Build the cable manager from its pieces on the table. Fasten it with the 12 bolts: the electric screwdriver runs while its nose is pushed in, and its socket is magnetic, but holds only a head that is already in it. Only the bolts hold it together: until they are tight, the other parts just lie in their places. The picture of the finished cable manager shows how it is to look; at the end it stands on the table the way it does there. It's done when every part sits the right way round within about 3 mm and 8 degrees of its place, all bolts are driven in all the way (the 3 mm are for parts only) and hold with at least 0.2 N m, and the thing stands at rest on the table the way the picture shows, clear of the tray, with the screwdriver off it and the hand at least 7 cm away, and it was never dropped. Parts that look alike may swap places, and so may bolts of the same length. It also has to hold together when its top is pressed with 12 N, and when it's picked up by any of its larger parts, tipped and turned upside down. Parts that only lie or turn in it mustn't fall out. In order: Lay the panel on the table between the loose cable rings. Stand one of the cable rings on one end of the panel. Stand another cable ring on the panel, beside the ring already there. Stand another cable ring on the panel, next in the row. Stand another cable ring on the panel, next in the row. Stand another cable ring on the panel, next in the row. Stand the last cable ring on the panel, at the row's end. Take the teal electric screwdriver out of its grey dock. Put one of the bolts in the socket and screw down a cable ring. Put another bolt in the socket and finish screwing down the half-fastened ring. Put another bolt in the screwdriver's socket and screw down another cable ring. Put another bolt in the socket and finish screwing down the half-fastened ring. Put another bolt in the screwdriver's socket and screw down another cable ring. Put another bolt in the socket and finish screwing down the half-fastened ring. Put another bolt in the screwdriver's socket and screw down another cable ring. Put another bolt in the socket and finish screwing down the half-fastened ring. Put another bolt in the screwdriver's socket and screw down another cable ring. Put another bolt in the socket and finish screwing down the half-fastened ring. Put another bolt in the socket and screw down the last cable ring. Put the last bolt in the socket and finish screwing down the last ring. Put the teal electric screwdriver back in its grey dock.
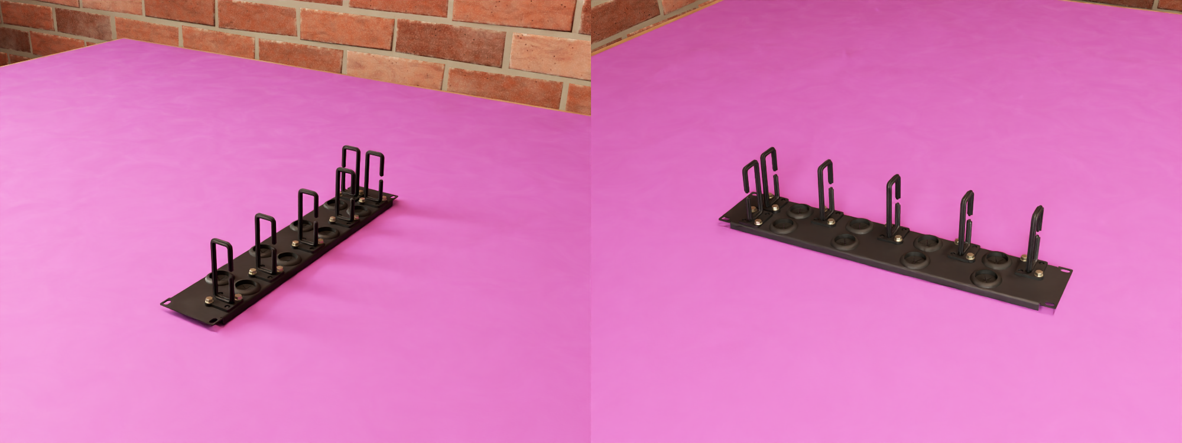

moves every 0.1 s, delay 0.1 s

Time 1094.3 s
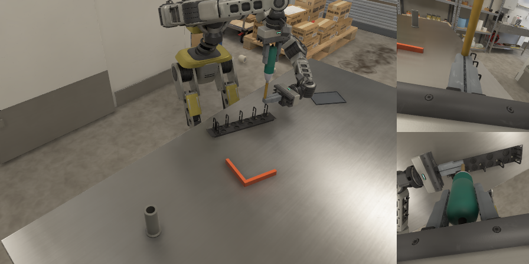C538 R570632522500600499409500459036e501592539 L569674521410498457457500590001e622666616

hold
hold
hold
hold
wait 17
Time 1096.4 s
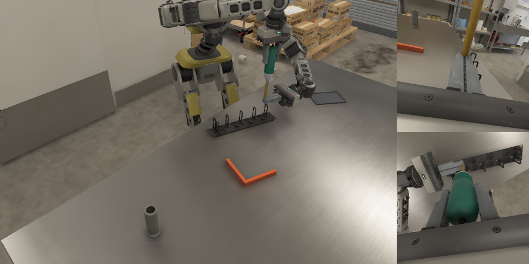C538 R570632522500600499409500459036e501592539 L569674521410498457457500590001e622666616

hold
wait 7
L500500500500500500515
hold
L500500500500500500506
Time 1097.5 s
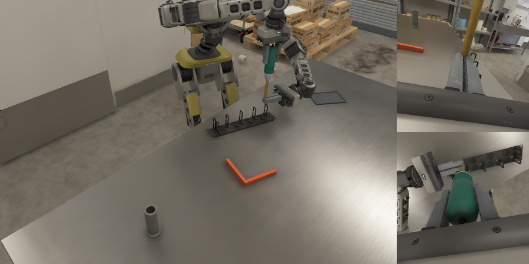C538 R570632522501600499409500459036e501592539 L569674521410498457457500590016e622666616

R500497500
R500494500 L500500501
R498490499 L502500503
R495488497 L506501504500500500496
